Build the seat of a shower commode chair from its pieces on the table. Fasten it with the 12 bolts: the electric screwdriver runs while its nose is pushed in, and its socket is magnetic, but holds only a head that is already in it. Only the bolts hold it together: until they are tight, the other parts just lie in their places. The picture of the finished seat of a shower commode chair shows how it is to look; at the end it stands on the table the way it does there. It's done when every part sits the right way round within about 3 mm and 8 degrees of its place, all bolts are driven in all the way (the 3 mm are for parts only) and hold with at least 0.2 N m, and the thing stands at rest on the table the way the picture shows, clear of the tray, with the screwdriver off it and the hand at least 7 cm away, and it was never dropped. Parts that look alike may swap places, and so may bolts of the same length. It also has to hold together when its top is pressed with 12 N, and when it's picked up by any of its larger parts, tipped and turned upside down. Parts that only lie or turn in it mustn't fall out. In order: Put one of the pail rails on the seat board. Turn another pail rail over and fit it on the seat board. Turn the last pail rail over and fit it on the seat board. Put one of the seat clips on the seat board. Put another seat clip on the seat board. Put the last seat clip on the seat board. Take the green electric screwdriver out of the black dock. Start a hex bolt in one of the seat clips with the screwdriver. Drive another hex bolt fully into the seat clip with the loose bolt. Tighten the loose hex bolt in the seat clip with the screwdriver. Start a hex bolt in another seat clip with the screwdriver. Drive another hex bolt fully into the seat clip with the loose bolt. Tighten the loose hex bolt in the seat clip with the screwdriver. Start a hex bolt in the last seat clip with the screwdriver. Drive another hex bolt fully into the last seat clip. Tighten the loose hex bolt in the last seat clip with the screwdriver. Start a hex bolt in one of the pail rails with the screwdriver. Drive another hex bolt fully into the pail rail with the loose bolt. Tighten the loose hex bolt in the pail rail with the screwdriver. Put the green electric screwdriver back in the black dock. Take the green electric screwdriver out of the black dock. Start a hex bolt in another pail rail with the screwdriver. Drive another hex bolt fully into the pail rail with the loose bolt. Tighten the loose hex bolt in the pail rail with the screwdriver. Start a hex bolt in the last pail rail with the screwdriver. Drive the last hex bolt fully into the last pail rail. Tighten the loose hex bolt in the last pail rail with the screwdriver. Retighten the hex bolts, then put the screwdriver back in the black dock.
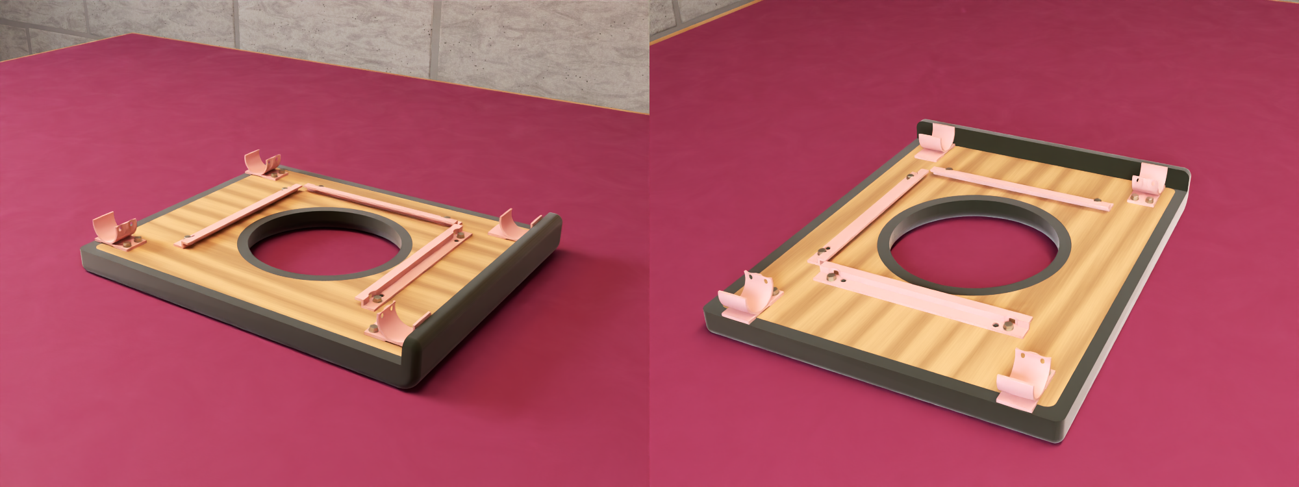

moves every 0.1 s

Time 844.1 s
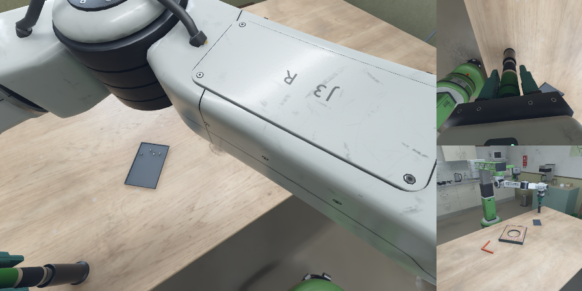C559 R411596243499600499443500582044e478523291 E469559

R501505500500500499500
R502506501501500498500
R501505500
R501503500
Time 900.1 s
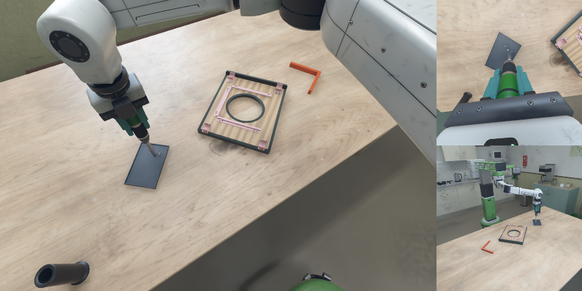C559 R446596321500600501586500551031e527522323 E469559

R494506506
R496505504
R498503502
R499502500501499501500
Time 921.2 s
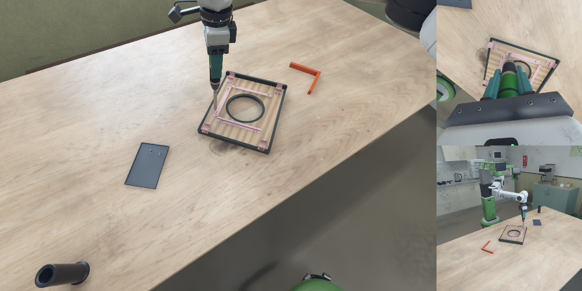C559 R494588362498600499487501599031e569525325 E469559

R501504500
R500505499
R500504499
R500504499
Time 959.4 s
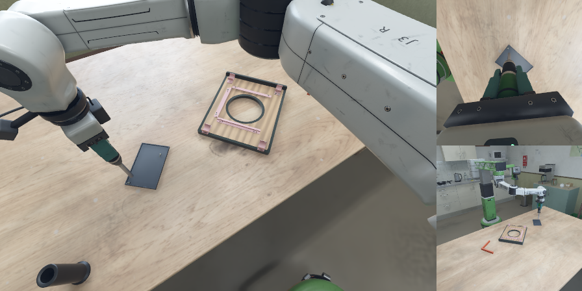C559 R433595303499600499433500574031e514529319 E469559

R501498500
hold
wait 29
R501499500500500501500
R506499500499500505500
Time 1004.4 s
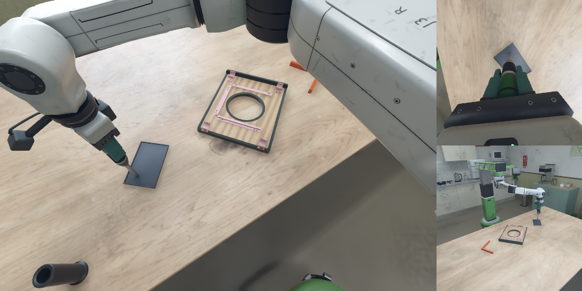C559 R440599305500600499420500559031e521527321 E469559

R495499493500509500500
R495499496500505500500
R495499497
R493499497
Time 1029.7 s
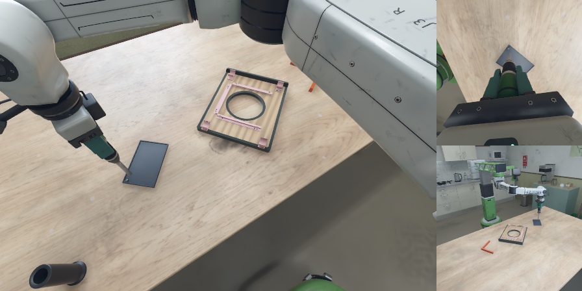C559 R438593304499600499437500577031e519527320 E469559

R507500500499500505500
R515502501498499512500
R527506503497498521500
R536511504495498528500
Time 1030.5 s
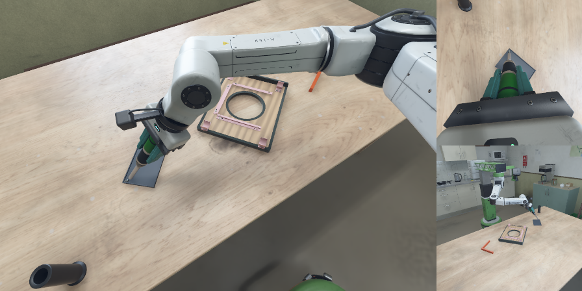C559 R461604306438578489444466576031e579554321 E469559

R526527500497498529500
R518522501498499522500
R509516501499500513500
R503511500500500506500
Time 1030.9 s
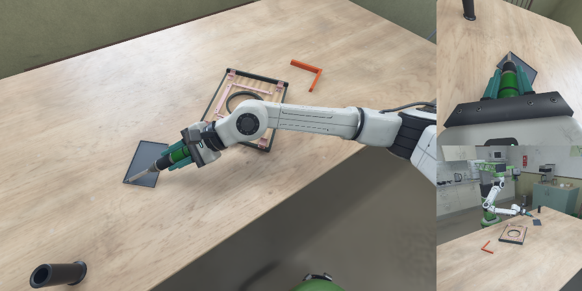C559 R469614306416553486457452576031e599579300 E469559

R500506499
R499504500
R498501500
R498500499
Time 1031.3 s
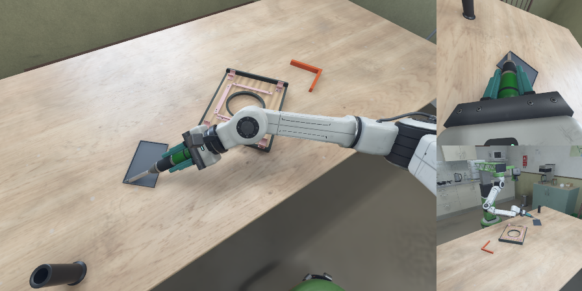C559 R468616306415551485457451576031e599581298 E469559

R497500498500500500500
R496500498
R495500498499500500500
R496500499497501499500
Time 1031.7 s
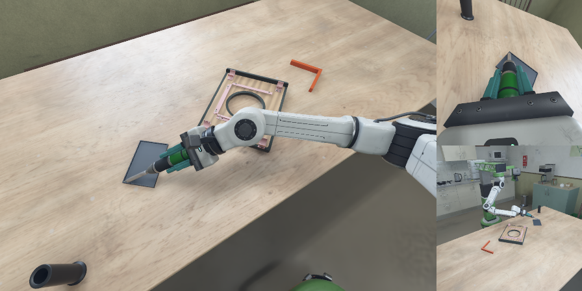C559 R467616306415551486458451576031e598581299 E469559

R497499498491504498500
R497500498484509497500
R499500498477513496500
R499500499471517495500
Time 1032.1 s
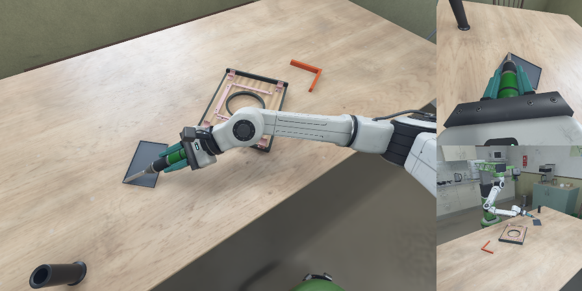C560 R465616304415551486467469589031e596581299 E469559

R498500498468519495500
R498500498467519494500
R499501499467519494500
R499501498467519495500
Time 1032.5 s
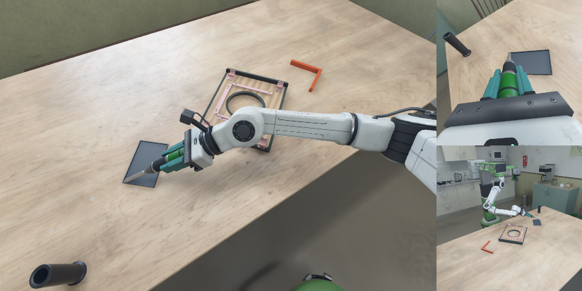C559 R466615306415551487495516599031e597580300 E469559

R499502498467520495500e498504498
R499501498467519494500
R499500499467519494500
R499500498467519494500
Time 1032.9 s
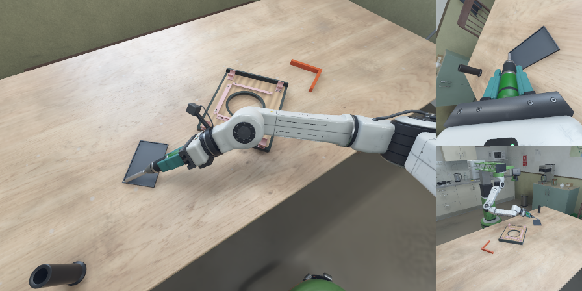C559 R466616306415551488524558578031e597581300 E469559

R499501498466519494500
R498501498466519494500
R498500498467519494500
R499499498467518494500
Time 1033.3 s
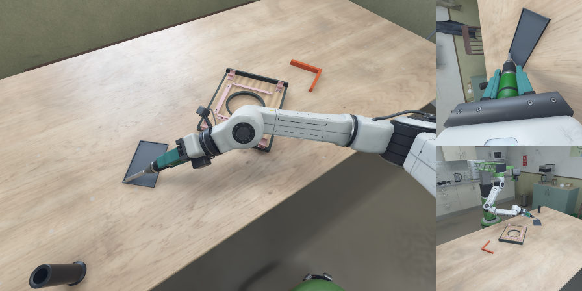C559 R466616306415552489546582533031e597581300 E469559

R498499499469517495500e496506498
R497499498472516496500
R498498498480511497500
R499498498487506498500
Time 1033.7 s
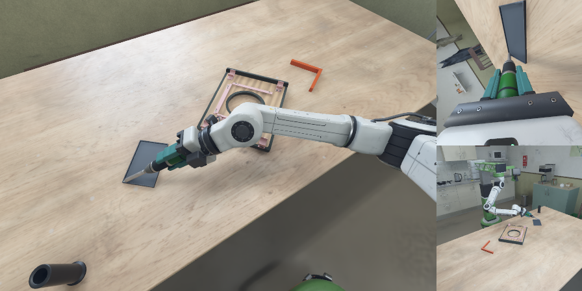C559 R465613307416553488554584489031e595580300 E469559

R500496498493503499500
R501493498498501498500
R498485497500499492500
R492478495501499485500e476456542
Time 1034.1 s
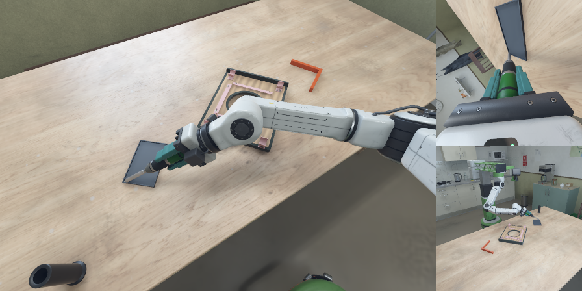C559 R465610306419557488559579483031e594576304 E469559

R481472492503499477500
R472470492505500471500
R465472490506500469500e404429543
R462475490506500468500
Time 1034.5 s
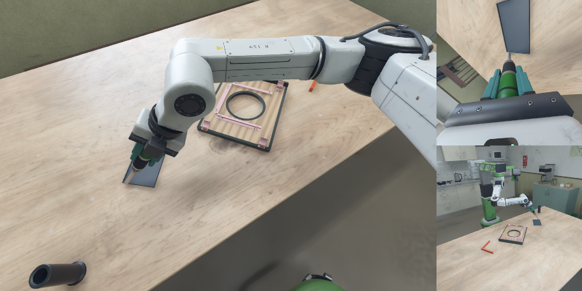C559 R454599302448585492585551488031e564548326 E469559

R459479490506500468500
R458481490505500469500
R462486490505500474500
R473492493504500482500
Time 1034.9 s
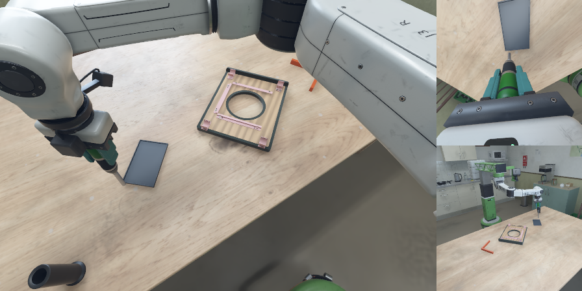C559 R437591298491600499599509491031e521528322 E469559

R485497497502500490500
R494499500501500496500
R499499500
hold
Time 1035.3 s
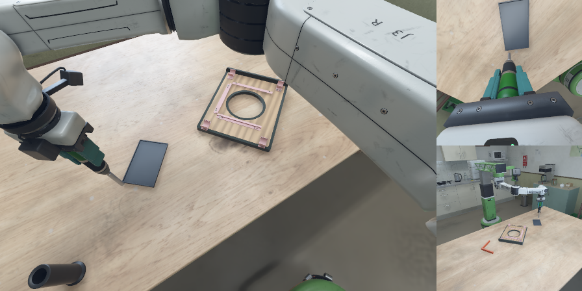C559 R433590297501600501600499491031e512526318 E469559

hold
hold
hold
hold
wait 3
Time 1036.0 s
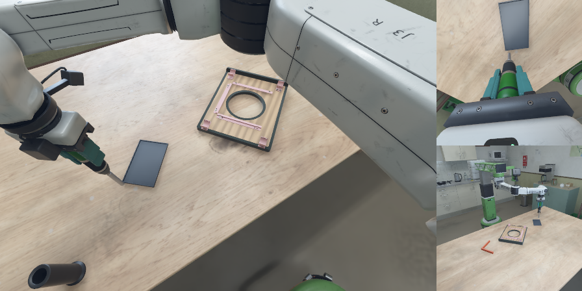C559 R434590297501600501600500491031e512526318 E469559

hold
hold
hold
hold
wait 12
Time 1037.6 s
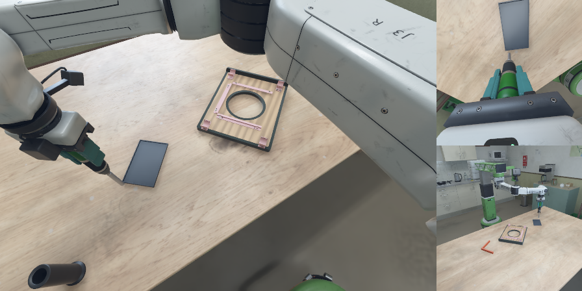C559 R434590297501600501600500491031e512526318 E469559

hold
hold
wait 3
R500496499
R500491499
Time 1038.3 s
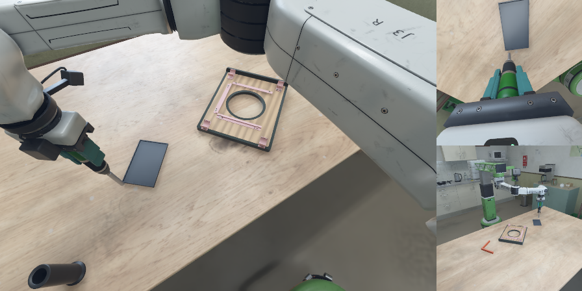C559 R434590297501600501600500491031e512526318 E469559

R500483500
R501476501
R506474503500502500500
R515478507500504500500
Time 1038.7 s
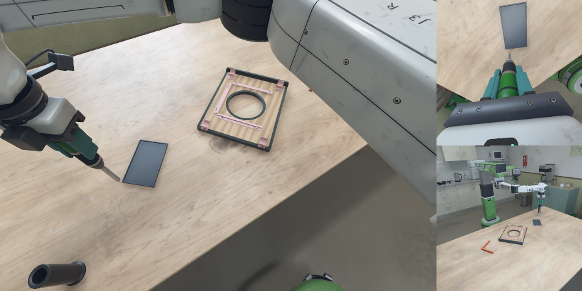C559 R434582298500600501599500490031e513521318 E469559

R527486513500507500500
R538493519500510500500
R546497523499512500500
R550499524499513500500
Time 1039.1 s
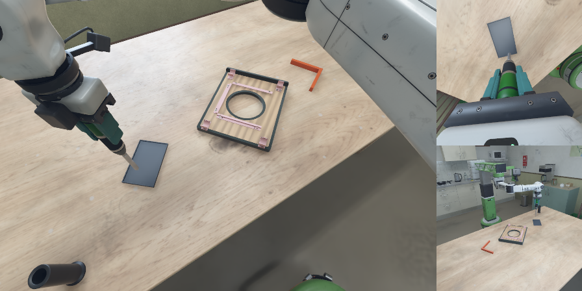C559 R449578305500600501597500477031e528519325 E469559

R551499525500513499500
R550499525500513499500
R550500524500513499500e552503506
R550500524500513500500
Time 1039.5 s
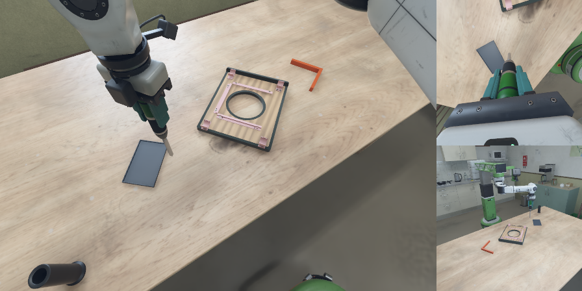C559 R471578316501600501591500458031e551519329 E469559

R551500524500513500500
R552500524500514500500
R552499524500514499500
R551498525500513499500
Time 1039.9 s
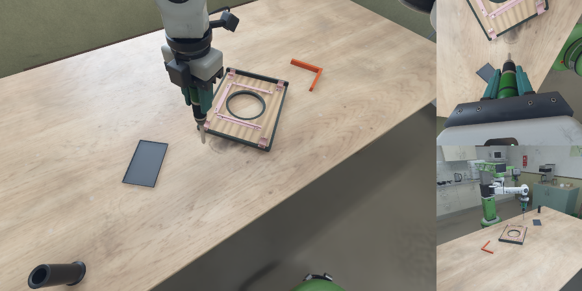C559 R492579326501600501581500441031e574519327 E469559

R549497524500513500500
R549498523500513500500
R549498523500513500500
R550498523500513499500
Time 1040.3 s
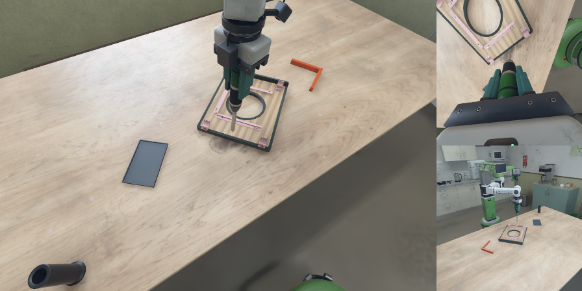C559 R513578336501600501568500426031e594518321 E469559

R546498521500512499500
R540500518500510500500
R529505513500507500500e521508489
R517513508500504500500
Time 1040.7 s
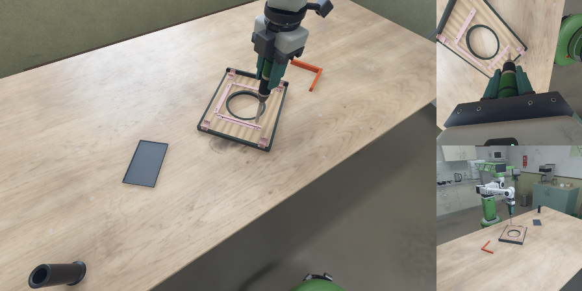C559 R530579344501600500556500417031e606520315 E469559

R507514503
hold
hold
hold
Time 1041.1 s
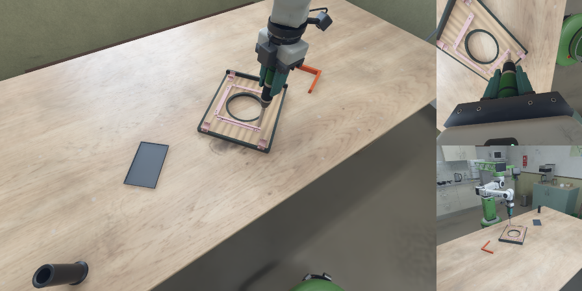C559 R534588344501600500555500416031e609526313 E469559

hold
hold
hold
hold
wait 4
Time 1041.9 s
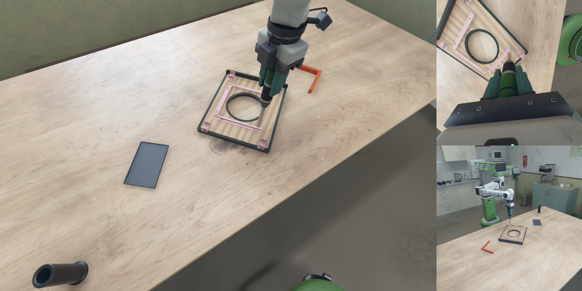C559 R533588344501600500555500416031e609526313 E469559

hold
hold
hold
hold
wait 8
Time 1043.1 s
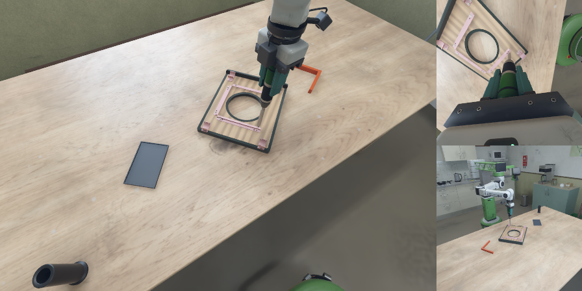C559 R533588344501600500555500416031e608526313 E469559

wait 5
R500499500
hold
R500500501
R500502501
R500503500
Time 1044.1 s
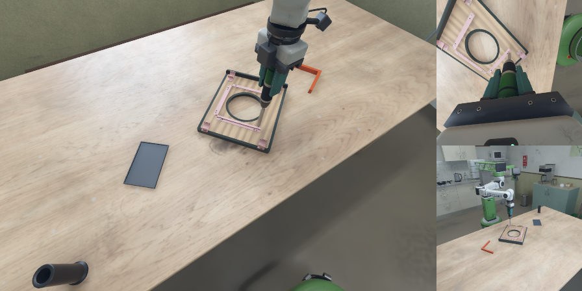C559 R533588344501600500555500416031e608527313 E469559

R500504500
R500504500
R500505501
R500505501
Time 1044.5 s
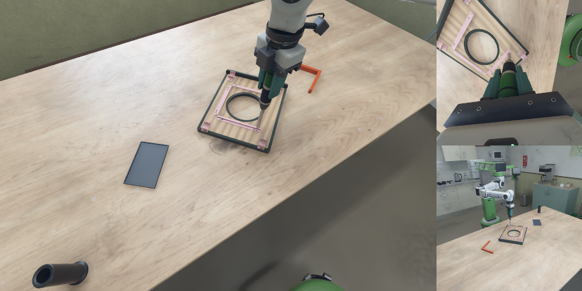C559 R533590344501600500555500416031e608528313 E469559

R500504500
R500504500
R500504500
R500504500
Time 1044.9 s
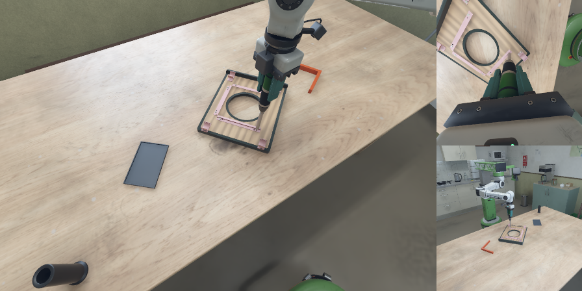C559 R533593344501600500555500416031e608529313 E469559

R500504500
R500503501
R499502500
R499501500
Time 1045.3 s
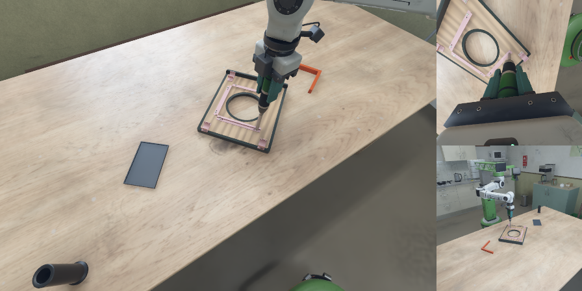C559 R533594345501600500555499416031e608530313 E469559

R500499500
hold
hold
hold
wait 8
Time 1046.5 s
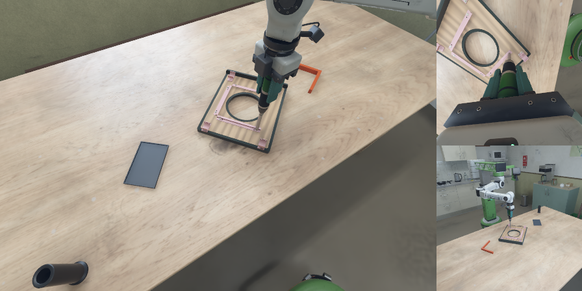C559 R533595345501600500555499416031e608530313 E469559

R500500502
R500500501
R499500498
R499500497
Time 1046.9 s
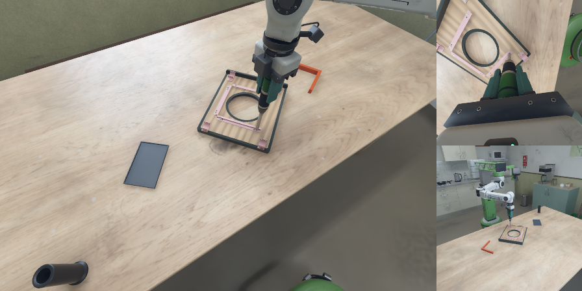C559 R533595345502600500555499416031e608530313 E469559

R502500499
R502500501
R499499502
R497499500
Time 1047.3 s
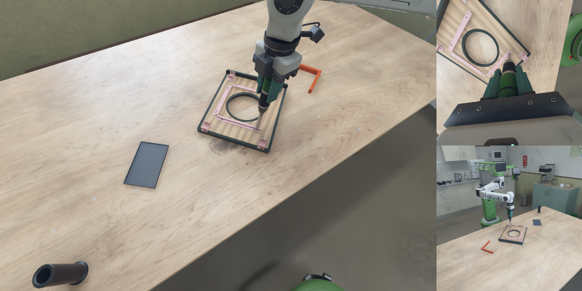C559 R533595345502600500555499416031e608530313 E469559

R500500498
R502500497
R502500497
R501502498
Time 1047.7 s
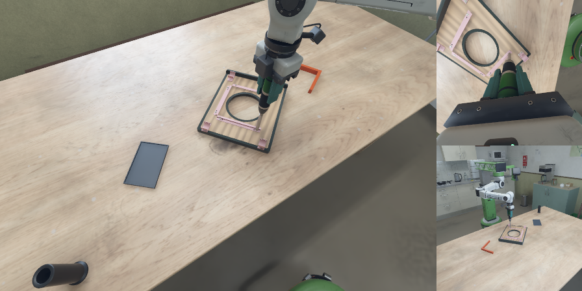C559 R533595344501600501555501416031e609530313 E469559

R500503500
R500504501
R500504501
R500504500
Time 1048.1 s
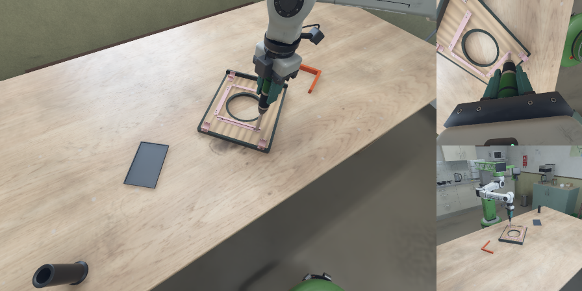C559 R533595345501600500555500416031e608531313 E469559

R499504500
hold
R500503501
hold
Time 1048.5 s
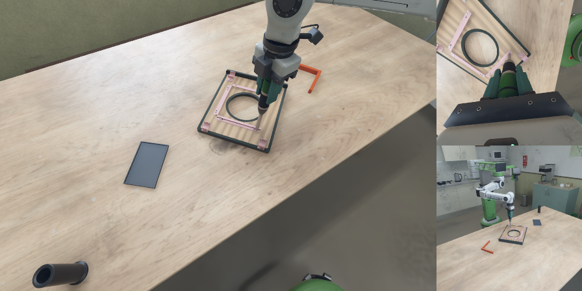C559 R533596345501600500555499416031e608531313 E469559

hold
R499503500
hold
R500503500
